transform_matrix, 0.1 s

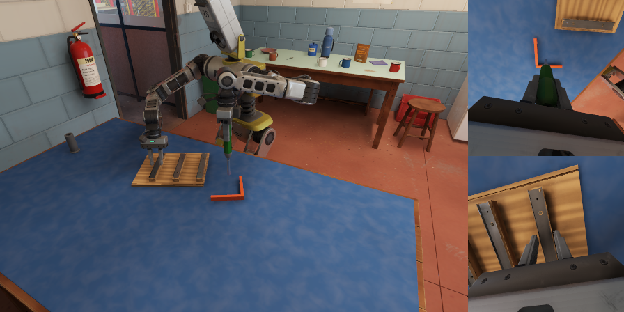R 528 -6 45, 17 18 -97, 70 -72 -1, 31. L 401 339 267, 0 0 -100, -83 -56 0, 28. Base. Camera 977 959 734, -59 -60 -55, -71 70 -1
right matrix: 0.697 0.696 0.172 0.528 0.673 -0.718 0.176 -0.006 0.246 -0.007 -0.969 0.045; gripper: 0.031
left matrix: 0.561 -0.828 0.000 0.401 -0.828 -0.561 0.003 0.339 -0.003 -0.002 -1.000 0.267; gripper: 0.028
base: 0.000 0.000 0.000

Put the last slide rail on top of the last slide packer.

right matrix: 0.706 0.696 0.134 0.535 0.682 -0.718 0.139 0.003 0.193 -0.007 -0.981 0.048
left matrix: 0.561 -0.828 0.002 0.400 -0.828 -0.561 0.004 0.339 -0.002 -0.003 -1.000 0.268; gripper: 0.000
